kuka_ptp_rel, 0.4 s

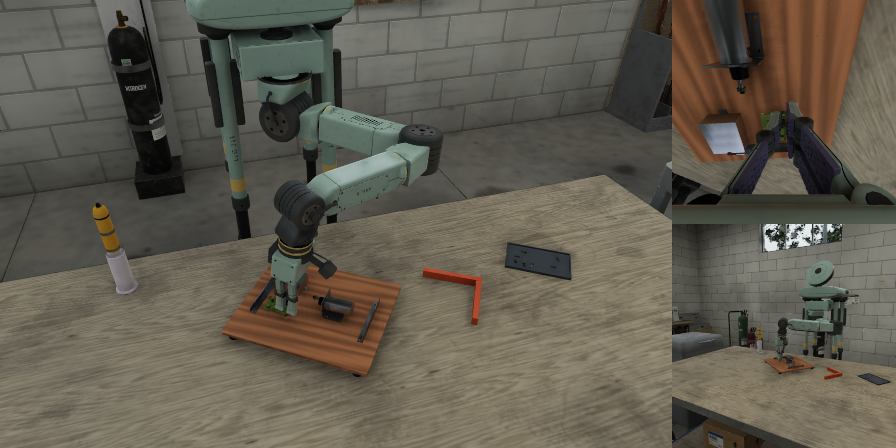R joints -47 89 85 112 83 89 -116, 663 -105 62, -7 -14 -99, 77 -63 4, 6. Torso joints 620. Base. Camera 1392 -207 779, -78 22 -58, 28 96 -1

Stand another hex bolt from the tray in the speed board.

PTP_REL {A1 -0.06, A2 -0.40, A3 0.66, A4 0.15, A5 0.62, A6 -0.46, A7 0.00}
GRIP(0.0)
